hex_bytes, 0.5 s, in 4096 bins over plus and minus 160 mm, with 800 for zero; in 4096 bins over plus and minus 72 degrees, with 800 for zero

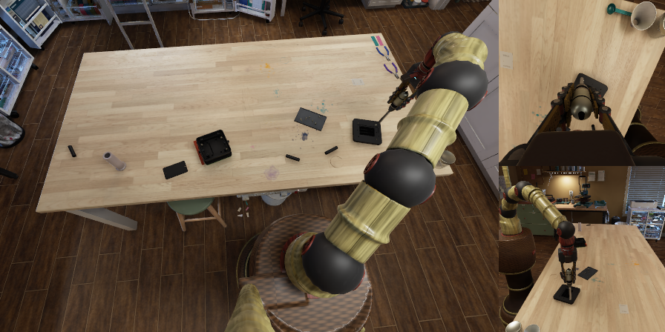R 645 776 659, 0 100 1, 33 1 -94, 32. Base. Camera 966, 0 91 42, 100 0 0

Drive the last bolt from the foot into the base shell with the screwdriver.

7A0815825800800800FFF800800800
